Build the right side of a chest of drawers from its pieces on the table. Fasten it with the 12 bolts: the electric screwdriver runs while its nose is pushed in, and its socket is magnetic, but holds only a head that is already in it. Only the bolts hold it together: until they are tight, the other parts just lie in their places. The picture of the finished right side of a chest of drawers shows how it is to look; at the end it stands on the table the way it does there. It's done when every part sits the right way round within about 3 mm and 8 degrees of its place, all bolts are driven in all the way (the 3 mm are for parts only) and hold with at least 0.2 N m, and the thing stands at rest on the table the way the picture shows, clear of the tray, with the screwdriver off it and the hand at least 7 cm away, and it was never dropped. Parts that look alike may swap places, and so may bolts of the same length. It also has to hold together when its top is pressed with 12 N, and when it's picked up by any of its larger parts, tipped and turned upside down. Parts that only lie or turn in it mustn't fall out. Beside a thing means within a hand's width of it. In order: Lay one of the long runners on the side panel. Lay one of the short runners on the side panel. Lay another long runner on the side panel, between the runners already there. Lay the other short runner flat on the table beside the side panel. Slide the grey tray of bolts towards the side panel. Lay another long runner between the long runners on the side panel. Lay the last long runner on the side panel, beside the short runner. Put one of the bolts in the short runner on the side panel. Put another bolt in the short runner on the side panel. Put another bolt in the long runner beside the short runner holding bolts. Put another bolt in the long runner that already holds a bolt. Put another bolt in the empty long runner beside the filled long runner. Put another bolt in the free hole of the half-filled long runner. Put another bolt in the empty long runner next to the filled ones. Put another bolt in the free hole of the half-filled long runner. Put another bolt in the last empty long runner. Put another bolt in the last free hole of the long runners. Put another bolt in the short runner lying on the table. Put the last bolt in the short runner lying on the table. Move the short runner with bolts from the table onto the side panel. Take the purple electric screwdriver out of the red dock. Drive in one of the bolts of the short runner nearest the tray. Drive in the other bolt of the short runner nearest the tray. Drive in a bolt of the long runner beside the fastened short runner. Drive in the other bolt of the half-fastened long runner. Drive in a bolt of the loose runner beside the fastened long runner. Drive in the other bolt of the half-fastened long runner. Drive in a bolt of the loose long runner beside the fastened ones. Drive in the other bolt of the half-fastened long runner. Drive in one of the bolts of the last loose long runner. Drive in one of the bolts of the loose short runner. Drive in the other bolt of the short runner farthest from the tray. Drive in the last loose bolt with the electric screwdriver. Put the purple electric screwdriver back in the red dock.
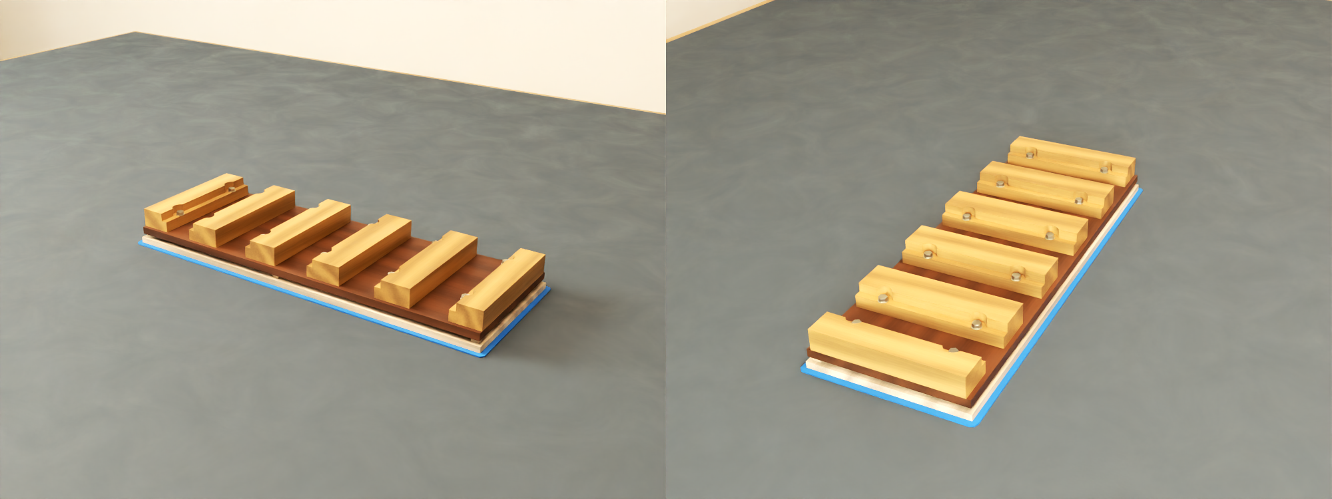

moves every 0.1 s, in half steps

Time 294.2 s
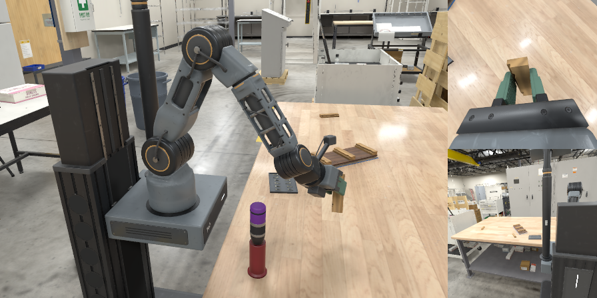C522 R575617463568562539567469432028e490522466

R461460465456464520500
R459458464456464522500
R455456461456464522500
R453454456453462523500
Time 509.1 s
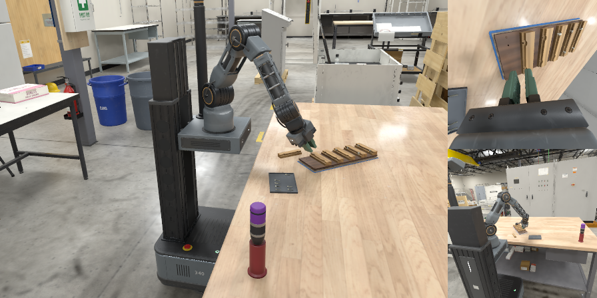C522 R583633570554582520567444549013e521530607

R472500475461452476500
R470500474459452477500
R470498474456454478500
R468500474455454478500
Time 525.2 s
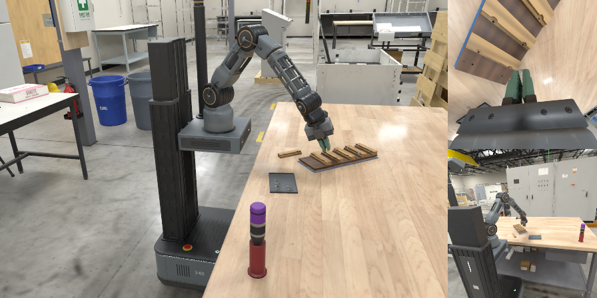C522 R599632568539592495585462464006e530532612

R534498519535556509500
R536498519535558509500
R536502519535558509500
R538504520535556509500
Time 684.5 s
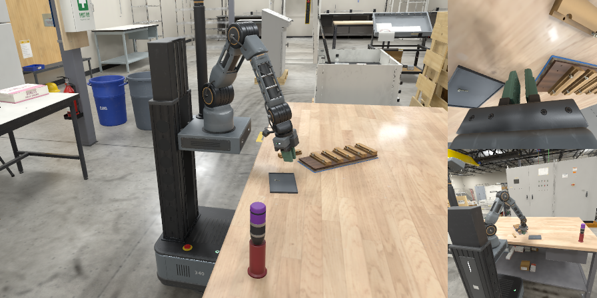C522 R563644570524597503560482578013e519528609

R475498451480476475500
R479498454482478478500
R477500453482478478500
R475500451482476476500
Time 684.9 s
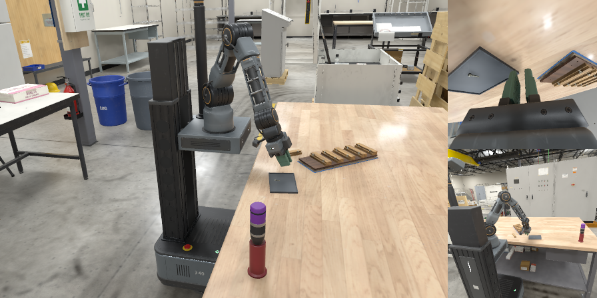C522 R557643559542590495542485589013e514528605

R475500446481474473500
R472498441478472470500
R472498441476472470500
R471496443476472470500
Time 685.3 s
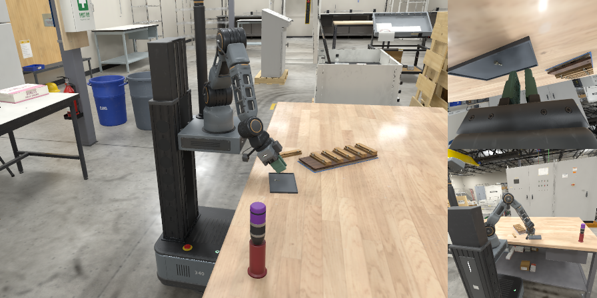C522 R552643547562578492521493597013e508532596

R477496453480478475500
R483496468486484483500
R490498484490490491500
R495500494
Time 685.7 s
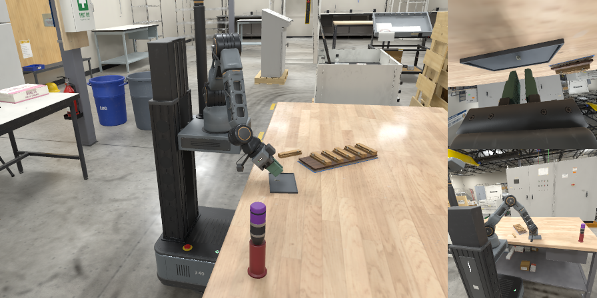C522 R548642541571570492510501599013e504536590

hold
R500500500
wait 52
R500504500
R500508500
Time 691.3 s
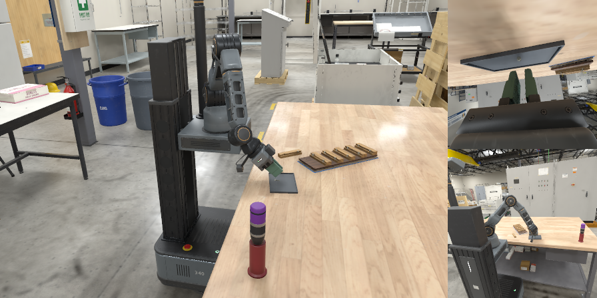C522 R548643541570570492511500599013e504537590

R500512500
R500516500
R500518500
R502518501502500501500
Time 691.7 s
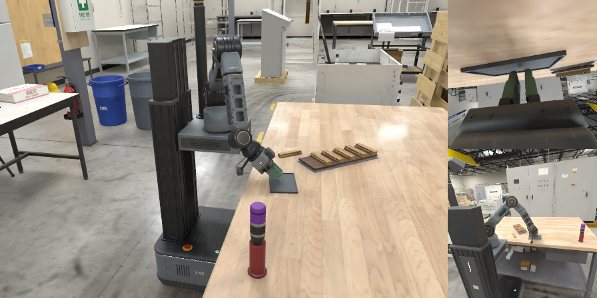C522 R548646541570571492511500599013e504539588

R500514500
R500510500
hold
R500502500
R500502500
R500502500500500500487
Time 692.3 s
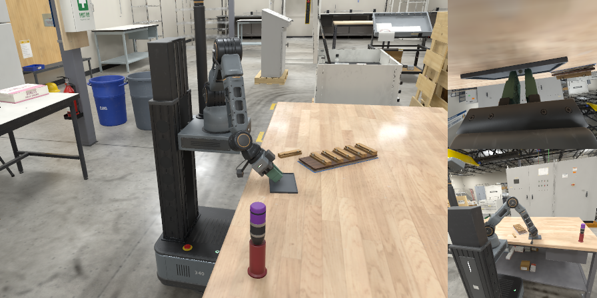C522 R548648541570571493511500599013e504540587

hold
hold
hold
hold
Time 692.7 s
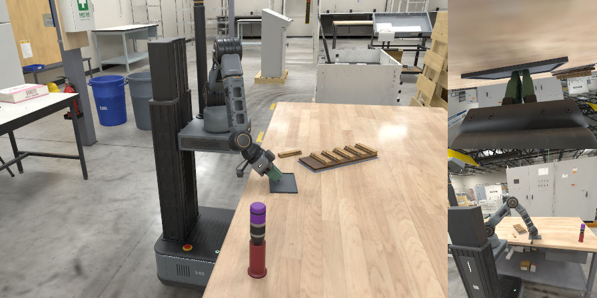C522 R548648541570571492511500599006e504540587

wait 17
R500496500
R500488500
R501482502
R503484505501502502500
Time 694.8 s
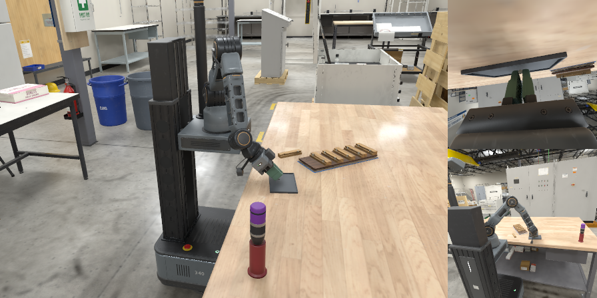C522 R548647541570571493511500599006e504539588

R505486512506508508500
R508486523510514514500
R513488540516520522500
R514494550522526530500
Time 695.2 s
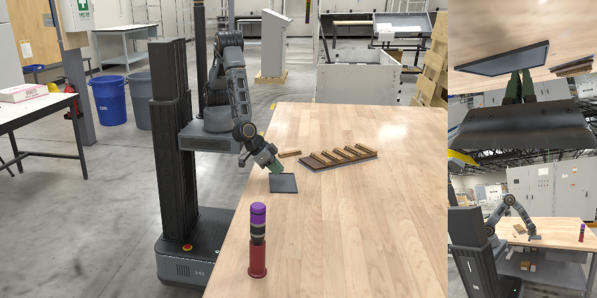C522 R550643545563577492520494598006e506534594

R515498553524530532500
R513498552524528532500
R514498550522526530500
R513500548521526527500
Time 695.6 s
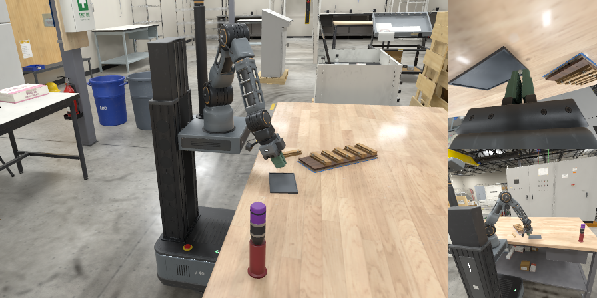C522 R553643556542591496541485590006e511528603

R513500546519526527500
R513500546519526527500
R515498553523528528500
R516498557524530530500
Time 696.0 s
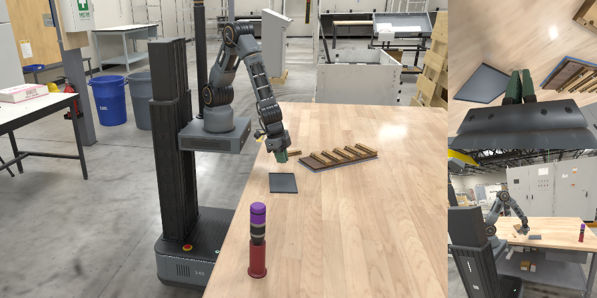C522 R556643567524597503560483578006e516527608

R516498564527532535500
R519498569528536538500
R519498573529538540500
R520498571529538540500
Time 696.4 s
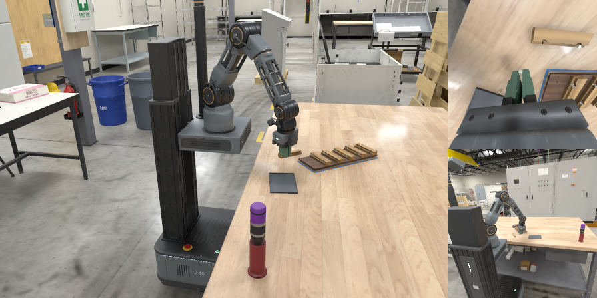C522 R560642581500598519581489558006e523528611

R519504562527532535500
R516508551523526528500
R509510532516518517500
R503510518508510509500
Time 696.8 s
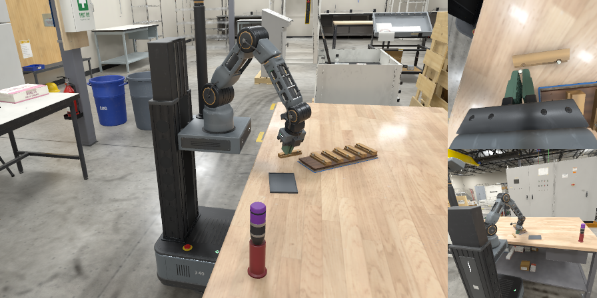C522 R563643591486593535591499541006e530533610

R500508506503506503500
hold
R500502500
hold
hold
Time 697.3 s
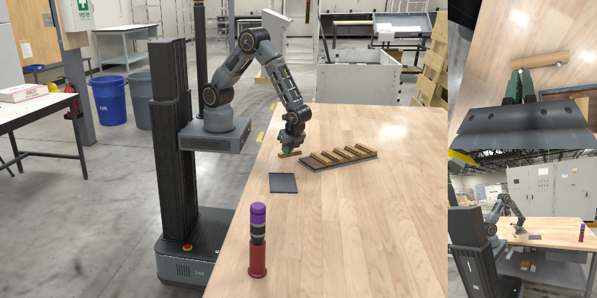C522 R563645592485591538593500538006e530533609

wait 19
R502502501
R501508502
R501512502500502500500
R500514500
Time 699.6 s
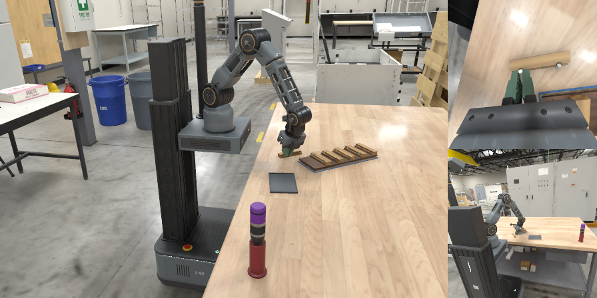C522 R563646593485591538593500537006e531534609

R498512499
R498510499
R498506501
hold
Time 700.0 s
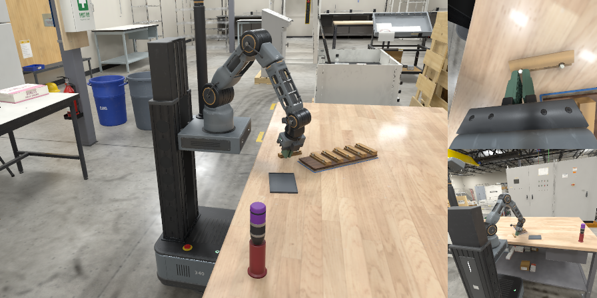C522 R563648593485591538593500537006e532535608

R500502500
R502502499
hold
R502500501
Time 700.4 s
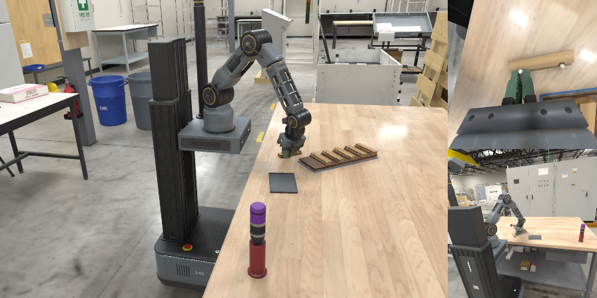C522 R563649592485591538593500537006e532535608

hold
R499498502
R498500501
hold
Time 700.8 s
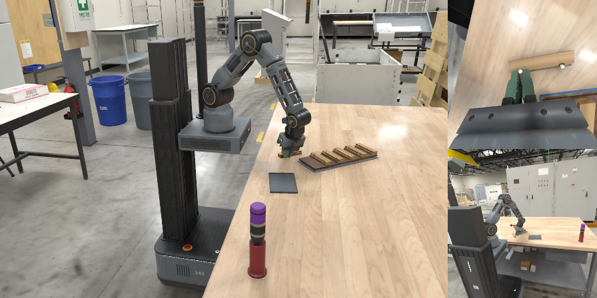C522 R563648593485591538593500537006e532535608

R500504500
R500504500
R500504500
hold
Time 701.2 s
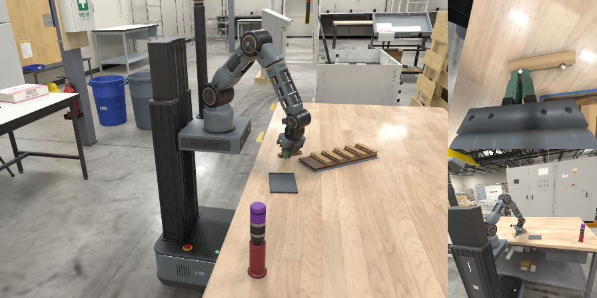C522 R563649593485591538593500537006e532536608

hold
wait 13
R500500500500500500514
R500500500500500500505
hold
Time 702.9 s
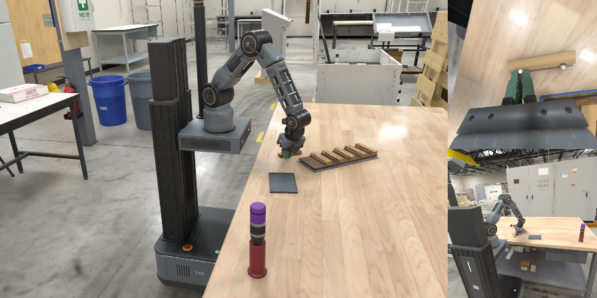C522 R563649593485591538593500537008e532536608

hold
hold
hold
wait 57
R500498500
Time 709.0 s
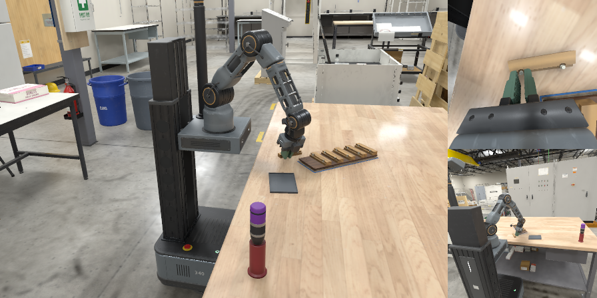C522 R563649593485591538593500537011e532536608

R501494498
R501488498
R498484499
R498482501
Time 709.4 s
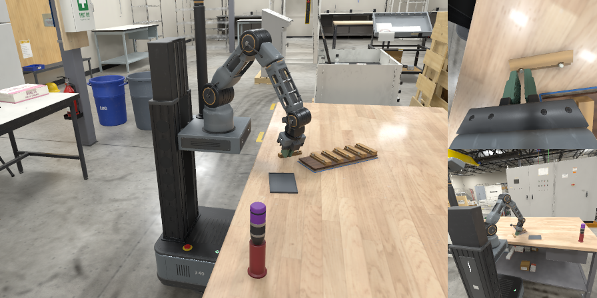C522 R563647592485591538593500537011e531535609

R499486502500504500500
R503488503498510501536
R505486506495522503500
R506486508490536505500
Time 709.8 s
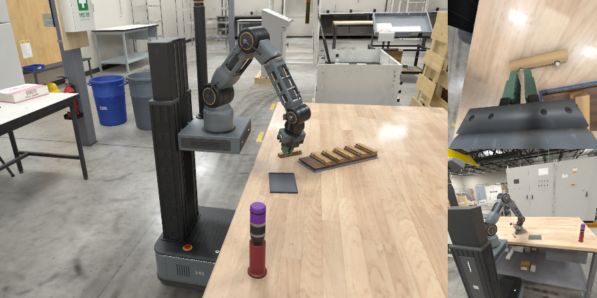C522 R563644593487592537596501530015e530532610

R508490509486548506500
R510492509483558507500
R509494511483562507500
R509496513483564507500
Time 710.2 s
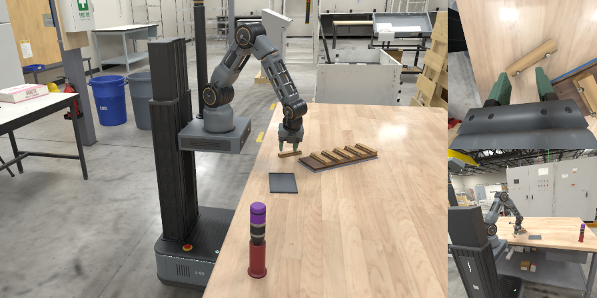C522 R565642595496595530599508490047e527529615

R510496514481566507500
R511496512481566507500
R509496511483566507500
R507496511483566507500
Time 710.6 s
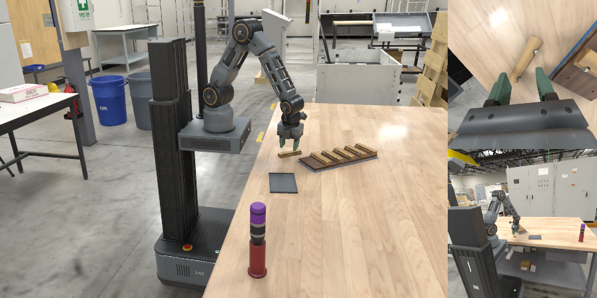C522 R567642598502598518583508445047e524525620

R507496511481564507500
R508496509481562507500
R506498508486556506500
R505498506488544505500
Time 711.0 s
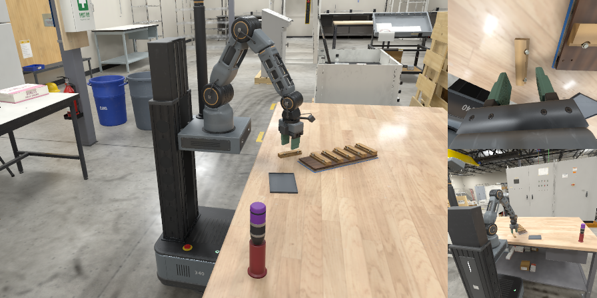C522 R568641600502600505551503414047e524524624

R503498505491530503500
R501498502495518503500
hold
R500500500500504500500
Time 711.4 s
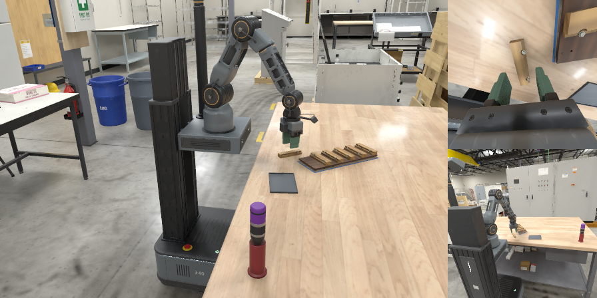C522 R569641600500600500538500407047e524523626

hold
R500500500500500500500
hold
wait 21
R500506500
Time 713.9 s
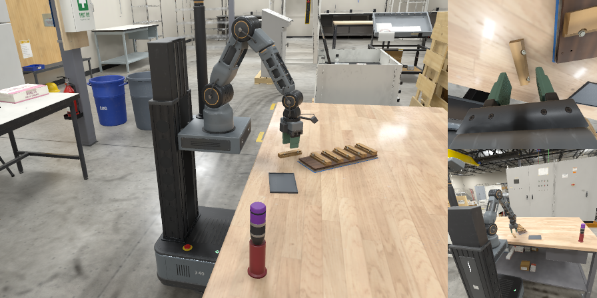C522 R569641600500600500537500407047e524523626

R500512500
R499522502
R499530502500502500500
R499536502
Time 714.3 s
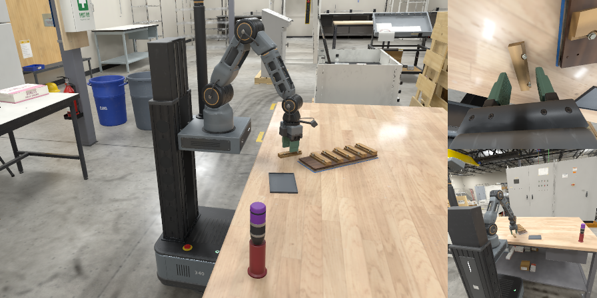C522 R569646600500600500536500407047e527525624

R502534501
R502528501
R500520500
R500510500
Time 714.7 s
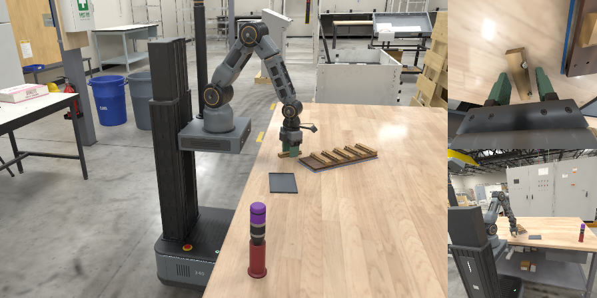C522 R569651601500600500536500407047e531528622

R500506500
R500502500500500500460
R500500500500500500460
R500500500500500500460
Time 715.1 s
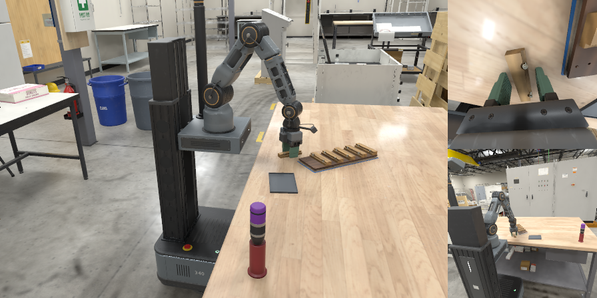C522 R569652601500600500536500407042e531529622

hold
R500500500500500500463
hold
hold
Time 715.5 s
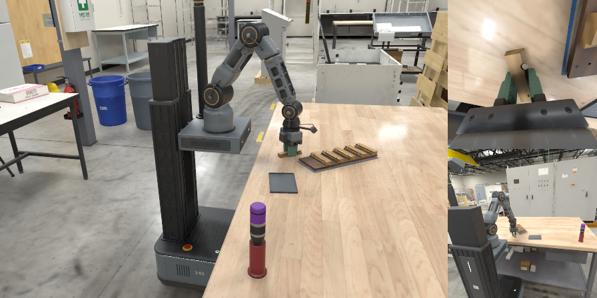C522 R569652601500600500536500407024e532529622

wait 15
R500498500
R500490500
R500482500
R500480500
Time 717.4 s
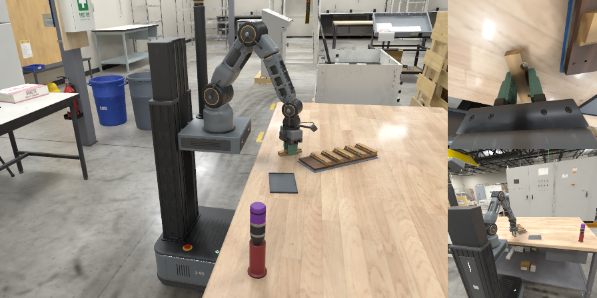C522 R569649601500600500536500407024e530528622

R501482496500496500500
R503482490500484500500
R507480483500472500500
R512482474500460500500
